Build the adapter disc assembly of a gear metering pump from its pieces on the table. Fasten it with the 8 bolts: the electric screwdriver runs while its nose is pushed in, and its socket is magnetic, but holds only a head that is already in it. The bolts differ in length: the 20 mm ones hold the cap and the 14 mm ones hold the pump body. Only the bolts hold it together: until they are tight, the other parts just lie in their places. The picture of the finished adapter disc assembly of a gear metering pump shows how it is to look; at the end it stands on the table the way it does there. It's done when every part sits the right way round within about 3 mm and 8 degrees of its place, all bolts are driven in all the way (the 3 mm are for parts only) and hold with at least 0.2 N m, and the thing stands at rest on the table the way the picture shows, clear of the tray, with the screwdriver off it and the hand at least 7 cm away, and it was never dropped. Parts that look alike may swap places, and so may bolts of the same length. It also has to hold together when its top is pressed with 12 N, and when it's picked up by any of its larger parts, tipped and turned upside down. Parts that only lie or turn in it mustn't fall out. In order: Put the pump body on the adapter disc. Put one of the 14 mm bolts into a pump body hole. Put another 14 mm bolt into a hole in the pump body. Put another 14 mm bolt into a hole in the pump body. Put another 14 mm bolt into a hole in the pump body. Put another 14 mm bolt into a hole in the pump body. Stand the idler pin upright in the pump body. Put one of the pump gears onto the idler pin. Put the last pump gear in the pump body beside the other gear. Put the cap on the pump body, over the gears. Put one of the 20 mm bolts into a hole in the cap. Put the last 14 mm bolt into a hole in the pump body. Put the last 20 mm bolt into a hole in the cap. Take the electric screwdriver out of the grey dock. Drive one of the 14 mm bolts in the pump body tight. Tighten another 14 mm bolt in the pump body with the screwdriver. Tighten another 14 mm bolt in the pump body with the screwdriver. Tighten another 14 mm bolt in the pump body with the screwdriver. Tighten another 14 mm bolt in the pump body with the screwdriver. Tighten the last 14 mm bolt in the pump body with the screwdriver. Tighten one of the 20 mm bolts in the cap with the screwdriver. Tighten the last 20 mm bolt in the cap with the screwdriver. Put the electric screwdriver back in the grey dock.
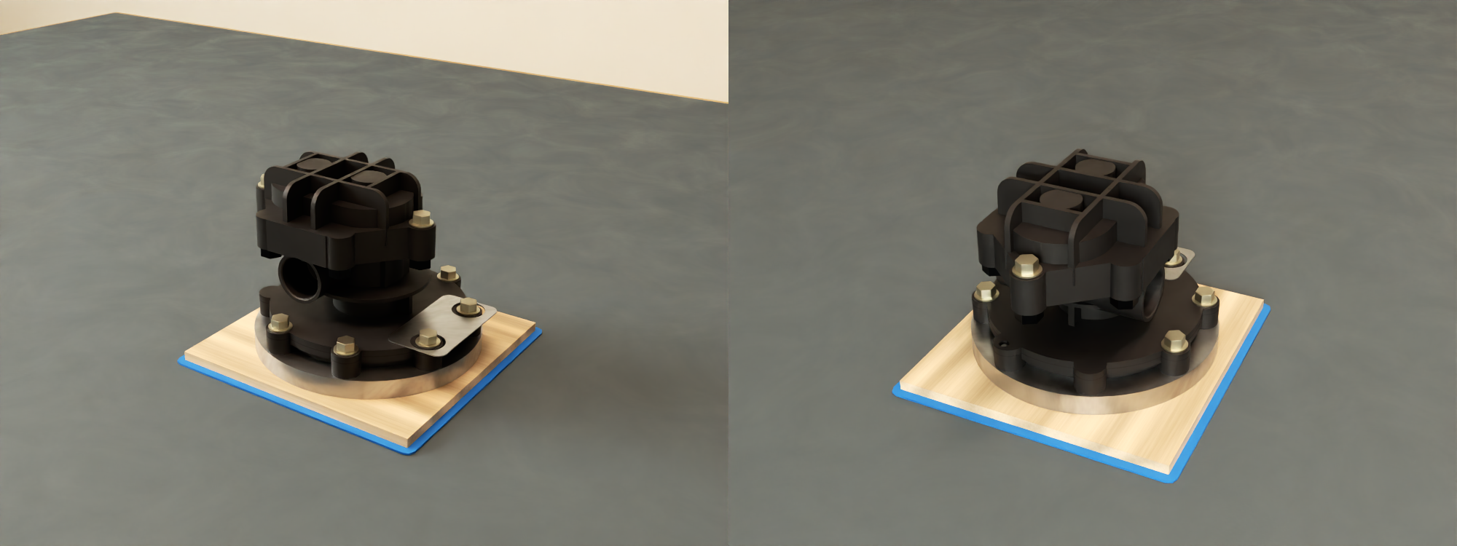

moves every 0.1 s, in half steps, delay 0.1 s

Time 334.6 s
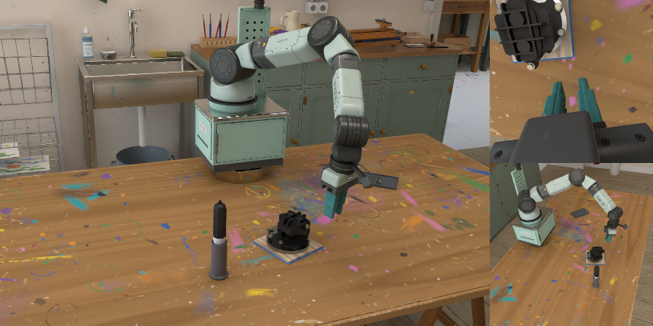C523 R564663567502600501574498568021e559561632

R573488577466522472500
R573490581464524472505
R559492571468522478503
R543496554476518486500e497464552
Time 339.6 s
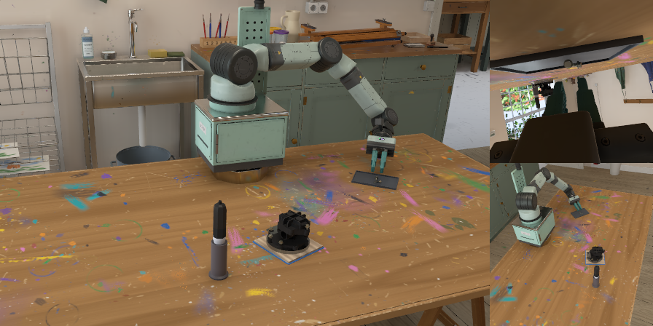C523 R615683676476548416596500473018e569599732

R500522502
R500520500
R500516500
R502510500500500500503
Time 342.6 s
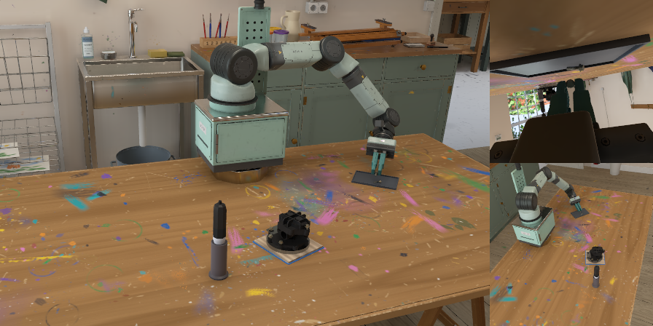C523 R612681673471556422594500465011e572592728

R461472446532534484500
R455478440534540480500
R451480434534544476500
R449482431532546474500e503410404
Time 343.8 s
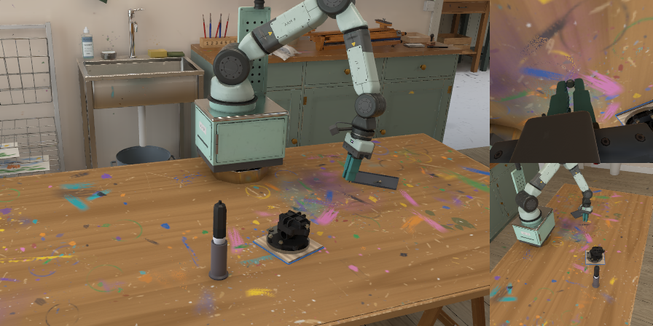C523 R578671629486599496518498402011e562542664

R433494429500552472500
R429494431498552474500
R429494433496552476500
R425498431494554480500
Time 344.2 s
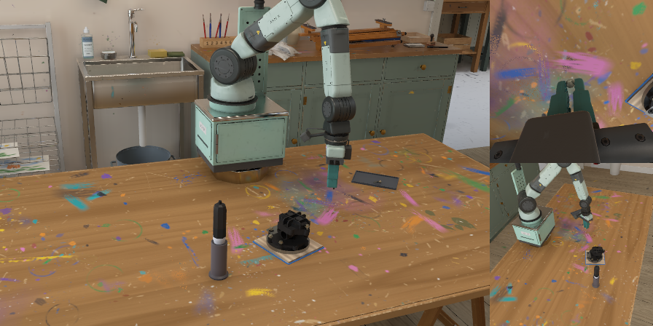C523 R563670614505600496478497402011e545535641

R421502429494554482500
R419504431492554484500
R417506437492554486500
R415510441492554490500
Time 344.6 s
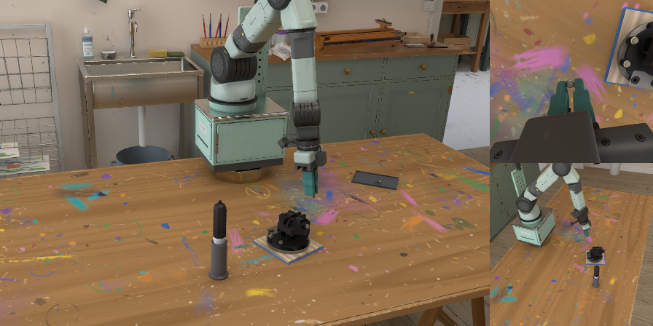C523 R545671599514598487441498420011e521535623

R421514445492552492500
R429520447494548494500e416526453
R442528453496538496500
R460530462496526498500
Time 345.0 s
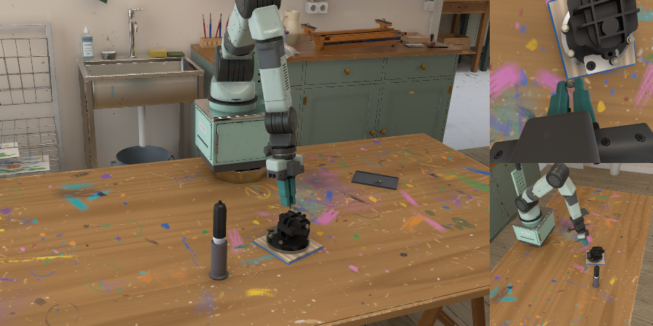C523 R529676587512597477415498447011e503540613

R478530472498516500500
R492522480500508500500
R498516488
R502510494
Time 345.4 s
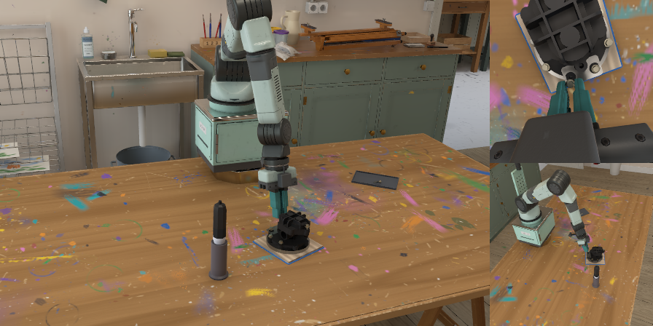C523 R528680583511597476413498451011e501545608

hold
hold
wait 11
R500502500
R500506502
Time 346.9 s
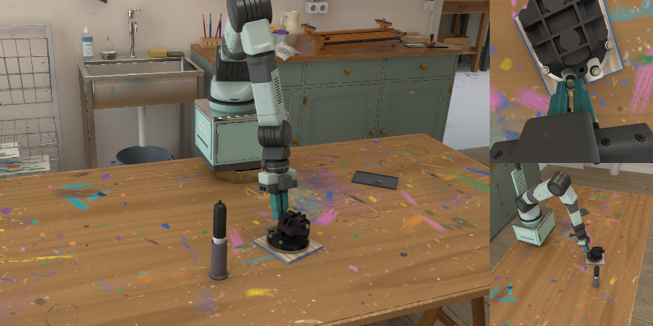C523 R528681583511597476413498451011e501546608

R500510502
R500510502
R500510500
R500508500
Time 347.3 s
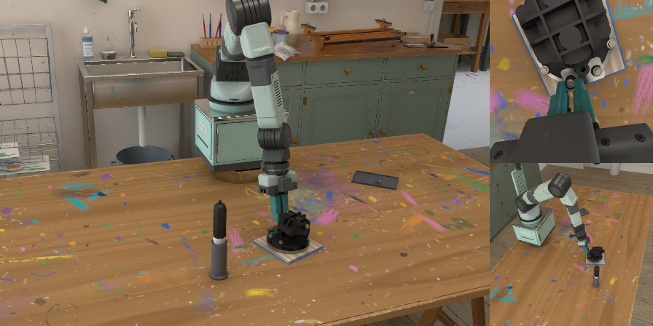C523 R528683583511597476413498451011e501548606

R500506500
hold
R500502500
R500502500
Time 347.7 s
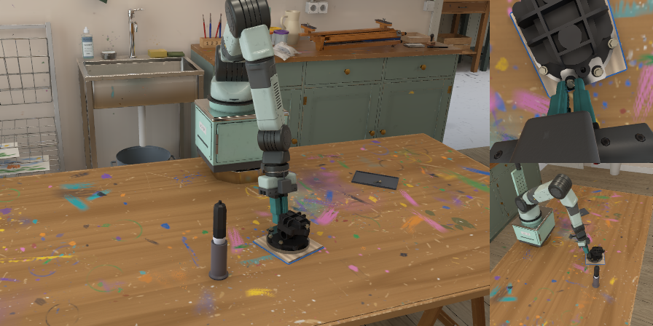C523 R528684583511597476413498451011e500548606

hold
R498502500
hold
R500504500
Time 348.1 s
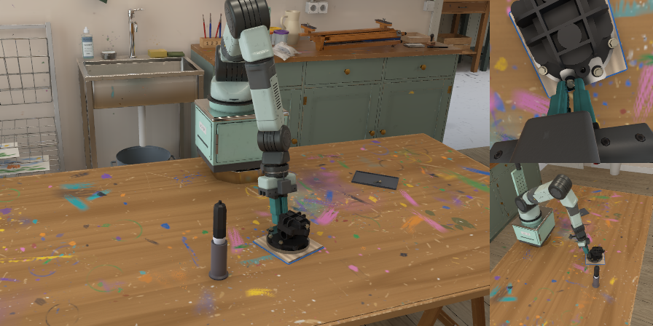C523 R528684584511597476413498451011e500549605

hold
hold
R500502500
hold
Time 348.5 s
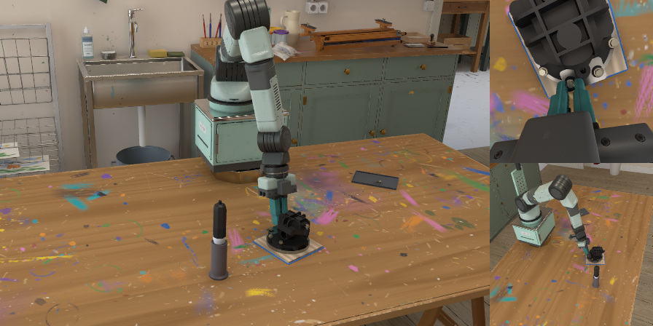C523 R528685584511597476413498451011e500549605

R500500500
hold
hold
hold
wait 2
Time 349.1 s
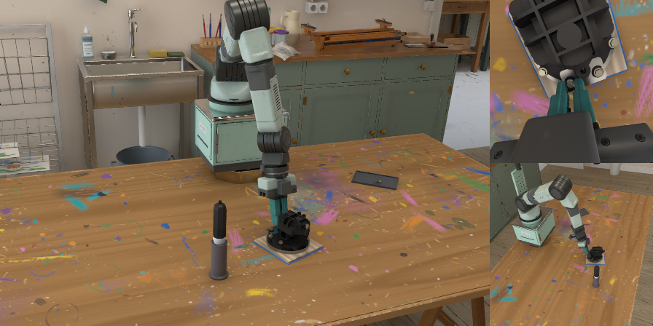C523 R528685584511597476413498451011e500549605

hold
hold
hold
hold
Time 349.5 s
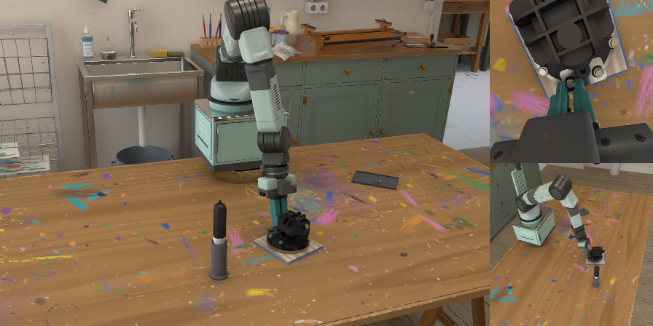C523 R528685584511597476413498451011e500549605

hold
hold
hold
hold
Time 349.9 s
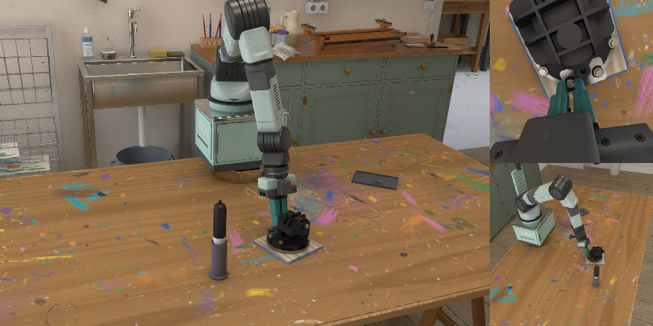C523 R528685584511597476413498451011e500549605

hold
hold
hold
hold
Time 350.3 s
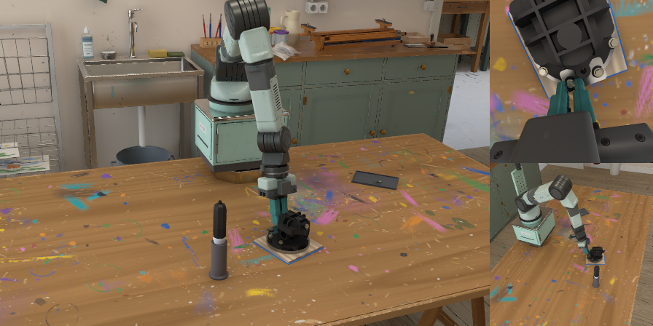C523 R528685584511597476413498451011e500549605

hold
hold
hold
hold
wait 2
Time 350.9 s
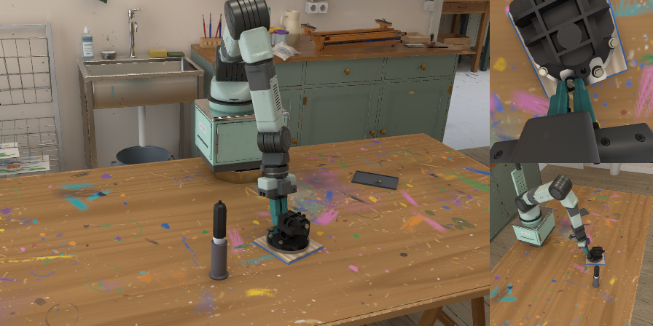C523 R528685584511597476413498451011e500549605

hold
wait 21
R500500500500502500515
R500500500500502500506
hold
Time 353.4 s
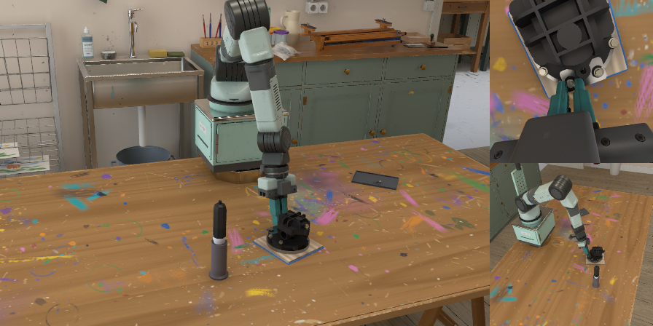C523 R528685584511597476412498452011e500549605

hold
R500498502
R498494504
R496486510500498500500
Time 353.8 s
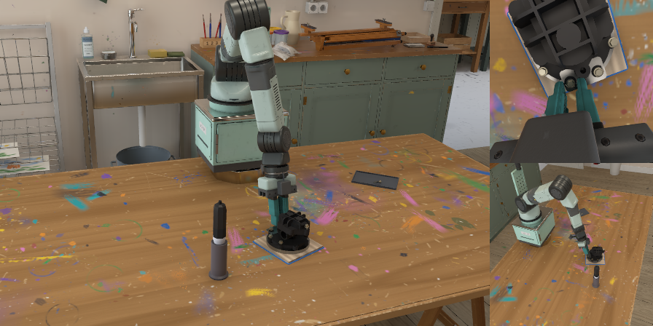C523 R528684584511597476412498452017e500549605

R498476516
R506468524500496500500
R522464532502490502504e518464528
R544464538502486502503
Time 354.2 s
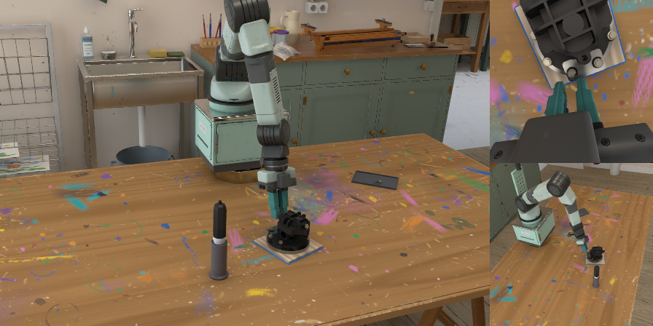C523 R528679588511597477414498449017e501542610

R564470543504482502500
R580476547506476504500
R588480551506474506500
R585484553506474506504
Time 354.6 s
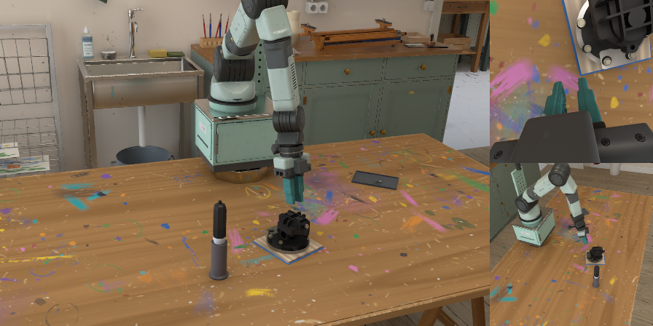C523 R543672598512598482423498437020e520536621

R581488553508476506500
R577490553508478508504
R581492559508476510500e611506609
R583496567510474512500
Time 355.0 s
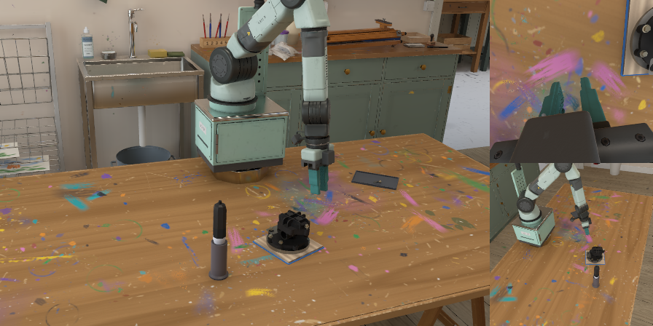C523 R563670611509599490437498422026e545535642

R585498573512474514500
R583500573510474516504
R581502575510474518500
R579506577510474520500e557542589
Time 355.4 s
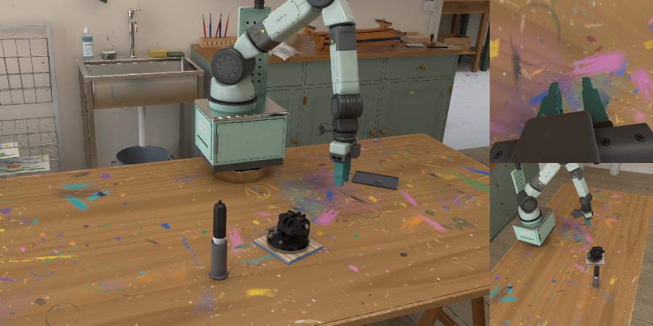C523 R581669627498600499454498411030e562541664

R571508575510474520500
R569510579510474522500
R567512581510476524500e541558564
R567514585510476526500
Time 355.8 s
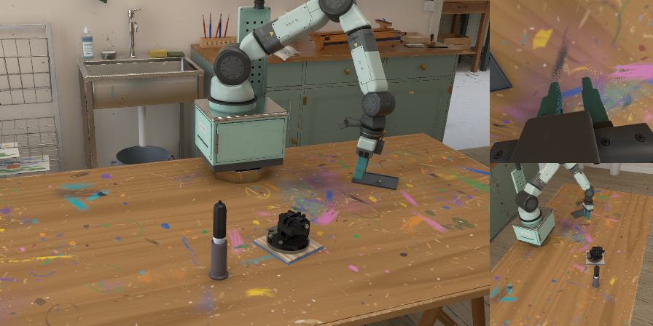C523 R596671644480598504472498404030e571552680

R563516585508474528500
R555518579506476528500
R551522577506478528500
R547526570504480528500
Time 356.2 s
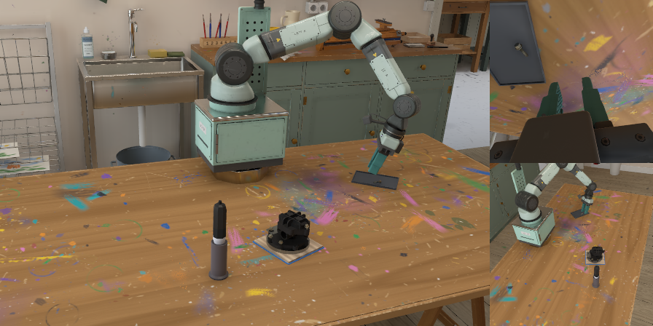C523 R607674660462592503488498401030e578568689

R537528558504484522500
R526528542502490514500
R514522526502494508500
R506516512500496504500
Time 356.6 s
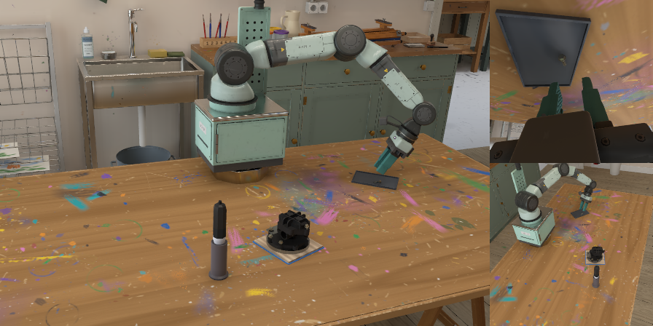C523 R615680671448585500499499400030e582583691

hold
hold
hold
hold
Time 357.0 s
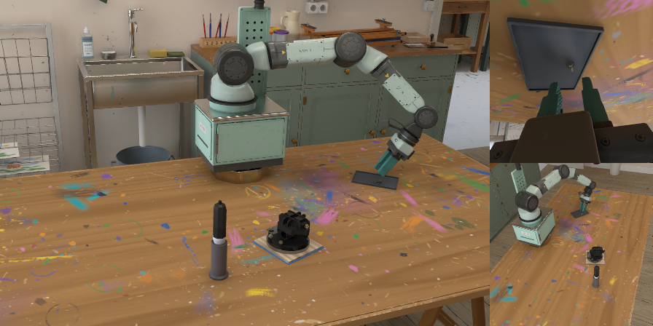C523 R615681672447585499500499400030e582585691

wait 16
R500502500502500500495
R500508498
R500514498500502500488
R498520498500502500500
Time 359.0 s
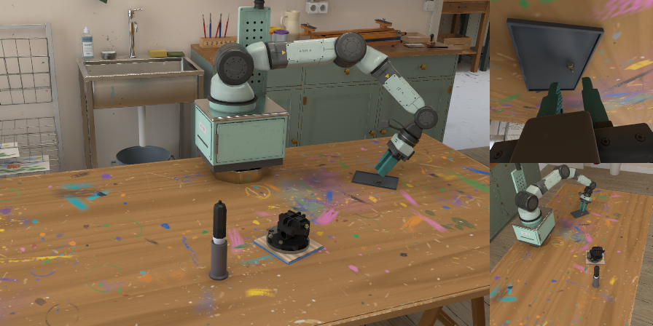C523 R615683672447585500500500400022e582586691

R498522498502500500500
R500522498
R500520498
R500516500e502516504
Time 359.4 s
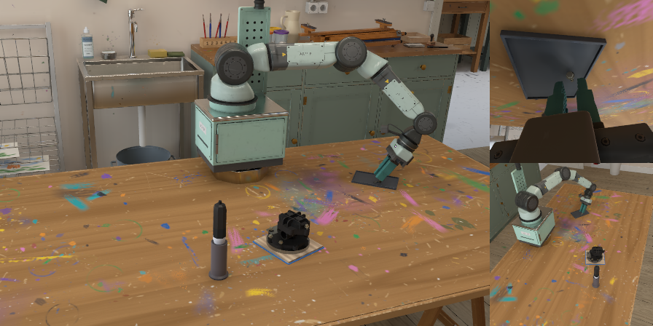C523 R615688671447585501500501400018e583590689

R500512500500500500503
R500508500
hold
R502502500500500500496
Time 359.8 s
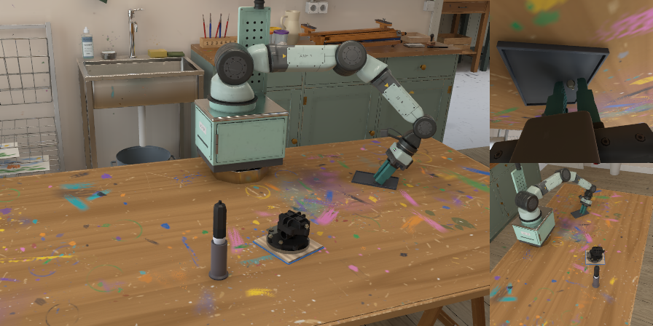C523 R615690671447585501500501400021e583592690

R502500500500500500479
hold
hold
hold
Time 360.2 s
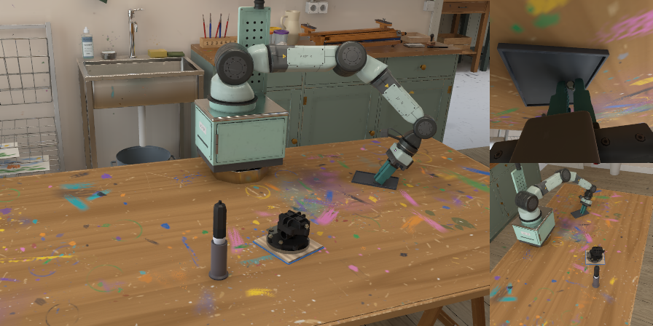C523 R615690671447585501500501400011e583592690

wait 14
R498496500
R498488500
R498478496500502496500
R496470488500502492500
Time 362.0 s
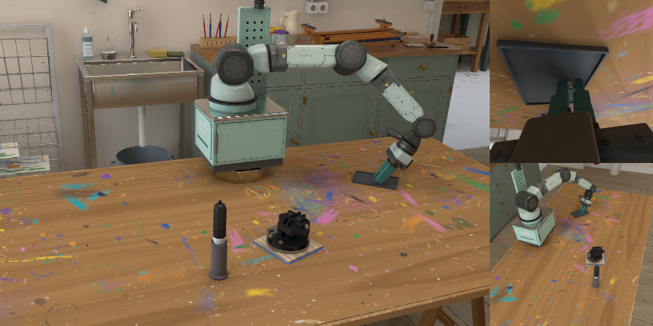C523 R615688671447585501499501400011e583588690

R490464474498504484500
R482460462498506476500
R473460444498510466500
R465464430496512460500
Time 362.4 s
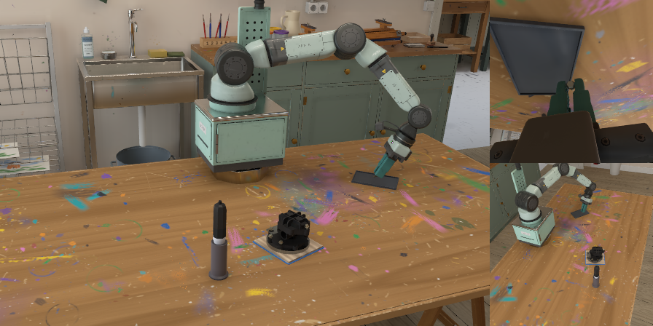C523 R612680665461592502496501400011e579569689

R459468424496512456500e456394464
R453470420494512454500
R449474417492514456500
R449478423492514460500
